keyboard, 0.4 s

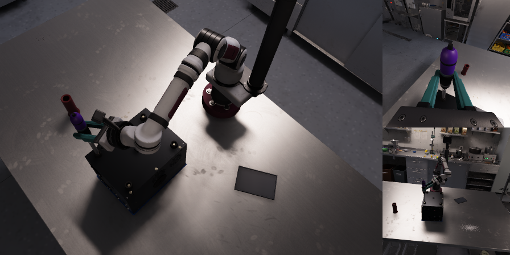R -267 742 393, -80 50 34, 40 1 92, 30. Camera 1078, 4 88 48, 100 -4 0

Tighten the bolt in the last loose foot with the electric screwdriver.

> a1 f2 x30
